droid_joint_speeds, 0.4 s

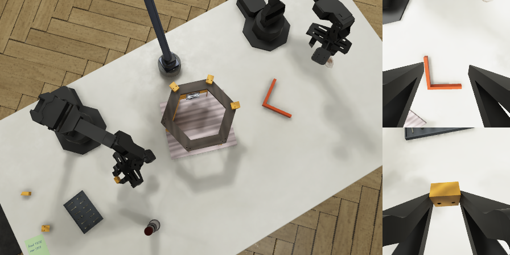R joints 35 2 123 -34 76 -43, 339 -409 89, 10 -59 -80, -99 -8 -6, 23. L joints 0 -20 102 0 98 -60, 309 469 268, -1 -1 -100, 87 50 -1, 44. Camera 515 -192 1414, -16 10 -98, 50 87 0

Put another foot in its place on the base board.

[0.17, -0.81, 0.13, 0.80, -0.11, 0.05, 0.71, 0.00, 0.00, 0.00, 0.00, 0.00, 0.00, 0.33]
